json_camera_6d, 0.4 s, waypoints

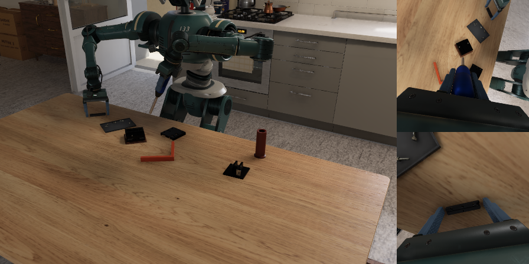R -503 -93 1927, 0 89 45, -97 10 -20, 91. L -143 -179 1500, -38 67 63, 43 -48 77, 35. Base. Camera 1551, 0 -89 -45
{"right": {"position": [-0.503, -0.093, 1.927], "rotation": [0.223, 0.436, -0.872, -0.975, 0.103, -0.198], "gripper": 0.091}, "left": {"position": [-0.143, -0.179, 1.500], "rotation": [-0.819, -0.563, 0.111, 0.431, -0.478, 0.765], "gripper": 0.035}, "base": [0.000, 0.000, 0.000]}

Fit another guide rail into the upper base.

{"right": {"position": [-0.503, -0.094, 1.927], "rotation": [0.223, 0.435, -0.872, -0.975, 0.102, -0.198], "gripper": 0.045}, "left": {"position": [-0.143, -0.180, 1.499], "rotation": [-0.818, -0.564, 0.112, 0.433, -0.477, 0.765], "gripper": 0.000}, "base": [0.000, 0.000, 0.000]}
